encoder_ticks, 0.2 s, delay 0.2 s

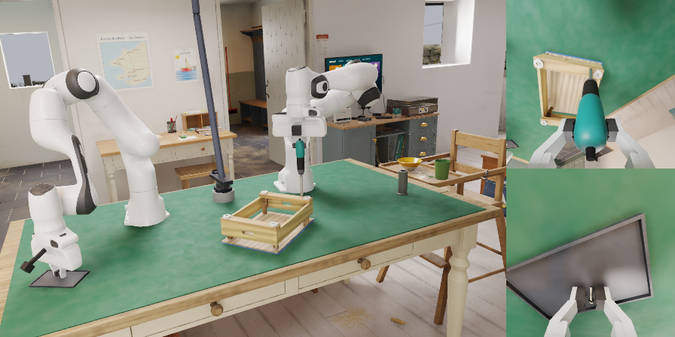R joints -76 31 24 137 -41 18 39, 394 -695 15, 1 0 -100, -81 -58 -1, 11. L joints -78 70 118 147 -56 87 -150, 394 186 300, 0 0 -100, 68 73 0, 35. Camera 1746 -580 650, -89 37 -27, 40 91 -6
1188,2399,2319,3609,1586,2253,2489,11,1166,2839,3390,3717,1410,3038,345,35

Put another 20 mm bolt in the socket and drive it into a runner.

1188,2399,2319,3609,1586,2253,2489,11,1160,2844,3382,3727,1400,3030,346,25
